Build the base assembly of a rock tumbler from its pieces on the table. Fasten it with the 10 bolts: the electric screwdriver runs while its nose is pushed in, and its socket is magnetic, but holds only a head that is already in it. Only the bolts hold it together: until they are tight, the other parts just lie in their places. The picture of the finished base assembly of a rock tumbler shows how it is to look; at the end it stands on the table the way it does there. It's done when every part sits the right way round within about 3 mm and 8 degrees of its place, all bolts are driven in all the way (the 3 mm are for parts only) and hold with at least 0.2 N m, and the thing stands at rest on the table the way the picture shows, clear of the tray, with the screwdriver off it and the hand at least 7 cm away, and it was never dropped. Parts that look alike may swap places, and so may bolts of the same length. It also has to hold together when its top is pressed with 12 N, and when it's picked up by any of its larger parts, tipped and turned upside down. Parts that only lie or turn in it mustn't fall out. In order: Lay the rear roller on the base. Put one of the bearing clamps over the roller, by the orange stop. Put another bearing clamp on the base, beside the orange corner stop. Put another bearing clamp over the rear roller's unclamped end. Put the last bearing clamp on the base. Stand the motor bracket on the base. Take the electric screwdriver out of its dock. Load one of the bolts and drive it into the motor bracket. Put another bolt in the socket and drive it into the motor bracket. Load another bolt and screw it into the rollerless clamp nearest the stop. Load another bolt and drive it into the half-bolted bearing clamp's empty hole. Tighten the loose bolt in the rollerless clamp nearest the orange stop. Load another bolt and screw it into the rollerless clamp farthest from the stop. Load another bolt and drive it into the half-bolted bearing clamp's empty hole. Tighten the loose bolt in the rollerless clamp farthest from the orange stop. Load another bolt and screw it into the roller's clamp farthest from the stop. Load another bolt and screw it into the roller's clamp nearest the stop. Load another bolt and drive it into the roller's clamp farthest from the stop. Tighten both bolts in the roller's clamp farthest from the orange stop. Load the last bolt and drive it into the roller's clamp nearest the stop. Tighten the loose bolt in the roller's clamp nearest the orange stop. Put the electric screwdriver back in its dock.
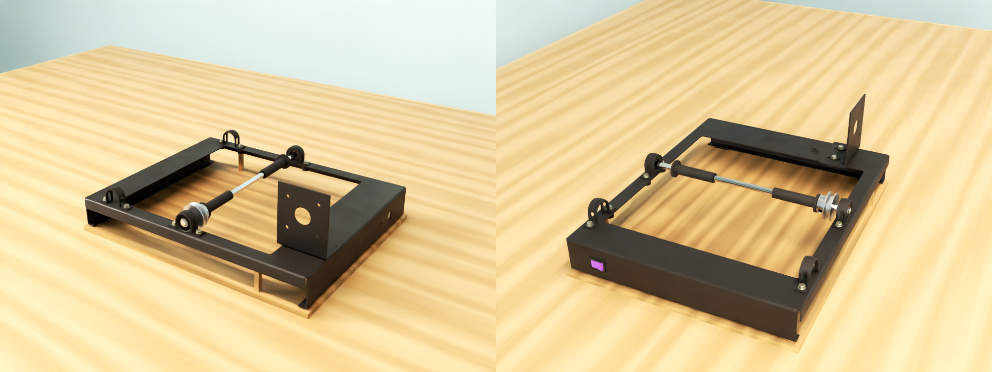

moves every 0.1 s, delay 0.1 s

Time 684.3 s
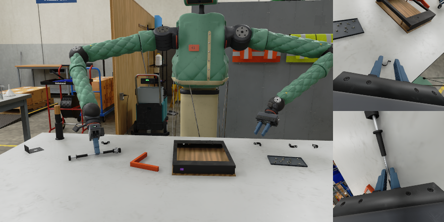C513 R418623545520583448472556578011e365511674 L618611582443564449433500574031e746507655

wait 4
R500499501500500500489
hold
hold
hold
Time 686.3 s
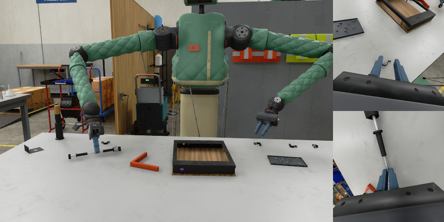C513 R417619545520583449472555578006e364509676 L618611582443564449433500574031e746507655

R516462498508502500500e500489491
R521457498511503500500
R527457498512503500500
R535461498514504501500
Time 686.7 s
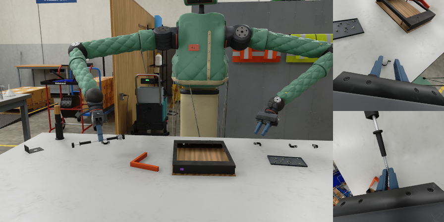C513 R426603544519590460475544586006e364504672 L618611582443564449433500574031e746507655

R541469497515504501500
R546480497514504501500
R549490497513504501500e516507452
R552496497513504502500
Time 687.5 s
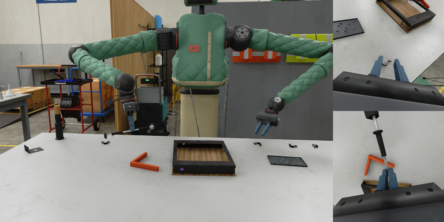C513 R466594540512599495485507599006e377510637 L619611582443564449433500574031e746507655

R550499494512504502500
R549498495512504502500
R550499496512503502500
R549498495511503502500e541508454
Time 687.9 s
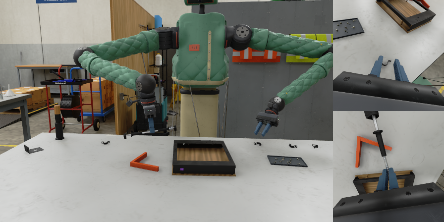C513 R487595537509599512491489599006e391514617 L619612582443564449433500575031e746507655

R551498496512504503500
R550498495512504503500
R551498495512503503500
R549497495511503503500
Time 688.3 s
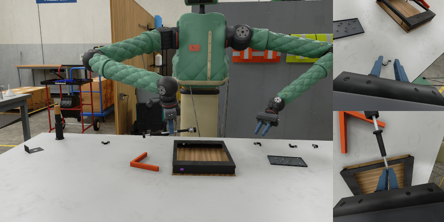C513 R509595534506595530497470595006e409517599 L619611582443564449433500574031e746507655

R549496496511504504500
R546496497510504504500
R542497498509503503500
R535499499508502502500e542505477
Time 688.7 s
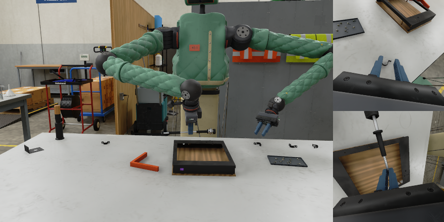C513 R529594531503590544504456590006e428520586 L619611582443564449433500574031e746507655

R527500499507502502500
R519501499505501502500
R512502500503501501500
R506501501
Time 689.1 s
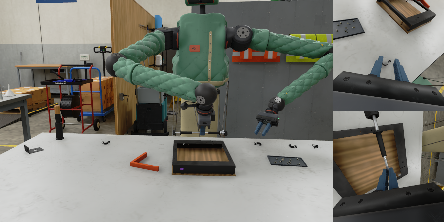C513 R539595531502586551507449586006e439521581 L619611582443564449433500574031e746507655

hold
hold
hold
hold
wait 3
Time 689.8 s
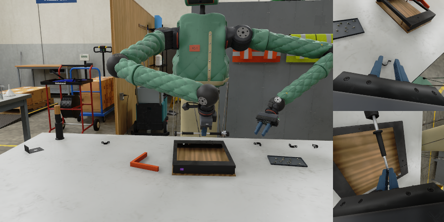C513 R539595530502586551507449586006e439521581 L619611582443564449433500574031e746507655

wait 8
R499505501506500500500
R500513500514500499500
R501520500520500499500
R501522500522500499500e544522492
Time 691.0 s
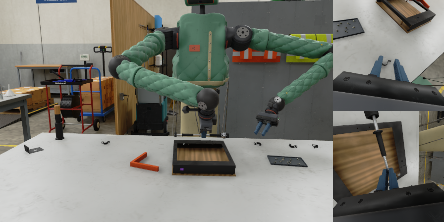C513 R540599530503578562506438578006e446527579 L619611582443564449433500574031e746507655

R501521501521499499500e545514490
R500518501517500499500e542507490
R499515501510500500500e533504492
R498511501e523501494
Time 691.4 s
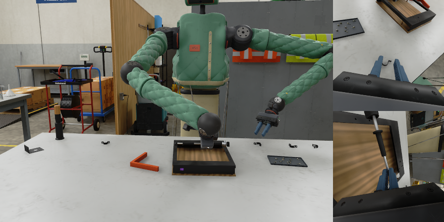C513 R540609530504557582505418557006e460530576 L619611582443564449433500574031e746507655

R498507501
R499502501500500499500
hold
R499498501500500500500
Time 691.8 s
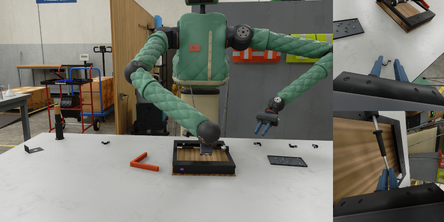C513 R540612530504556583505417556006e461530576 L619611582443564449433500574031e746507655

hold
hold
R500500501
R500501501
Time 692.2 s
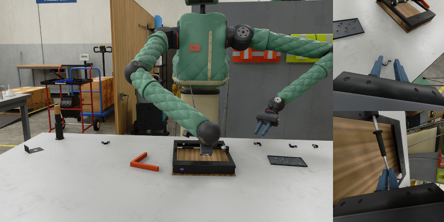C513 R540612530504556583505417556006e461530576 L619611582443564449433500574031e746507655

R499501502
R499500502
R499501501
hold
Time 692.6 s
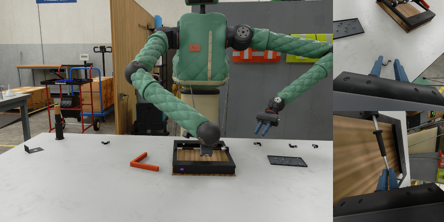C513 R540613530504556583505417556006e462531576 L619611582443564449433500574031e746507655

R500500501
R499498501
hold
hold
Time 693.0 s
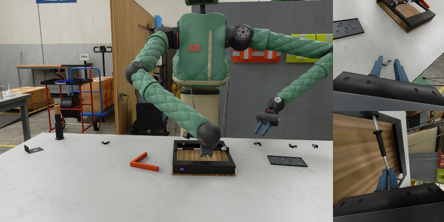C513 R540613530504556583505417556006e462531576 L619611582443564449433500574031e746507655

hold
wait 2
R499498502500500500515
hold
hold
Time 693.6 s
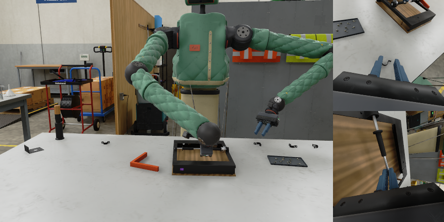C513 R540613530504556583505417556009e461531576 L619611582443564449433500574031e746507655

R500499501
R500499501
hold
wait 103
R499495499 L499503499
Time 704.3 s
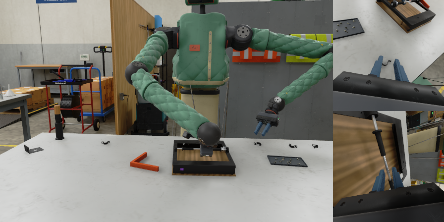C513 R540613530504556583505417556021e462531576 L619611582443564449433500574031e746507655

R499488496e511494495 L498511496
R499483494e511485492 L498517495500501500500
R499481494 L498518496
R499482495e511489494 L498515498
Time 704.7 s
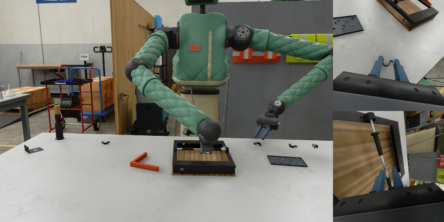C513 R540607527504556583505417556021e462525574 L618618580442564450434499575031e745512653

R499486497 L498513500
R499490498 L499509501
L498504502
L499500501
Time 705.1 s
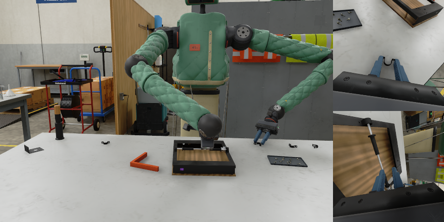C513 R540604526504556583505417556021e462523573 L618622579442564449434499575031e744515652

hold
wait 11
L500499502
L501500502
L501500502
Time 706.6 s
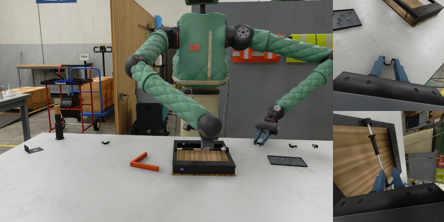C513 R540604526504556583505417556021e462523573 L618622579442564449434500575031e744515652

hold
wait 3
L500499501500500500469
hold
hold
